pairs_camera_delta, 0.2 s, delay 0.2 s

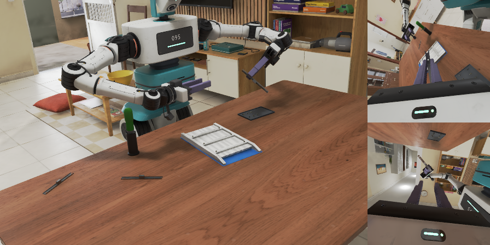R 80 -159 1606, 76 -30 58, -64 -26 72, 39. L 294 -209 1764, -66 67 -34, -14 33 93, 12. Base. Camera 722, -7 -92 -39

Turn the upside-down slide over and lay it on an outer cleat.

R: position x=+13 y=-4 z=+10 rotation rx=+0.0 ry=+0.5 rz=+0.2 grip=-5 | L: position x=-76 y=-1 z=-64 rotation rx=+8.4 ry=-17.5 rz=+19.2 grip=-12 | base forward=+0 left=+0 turn_left=+0.0
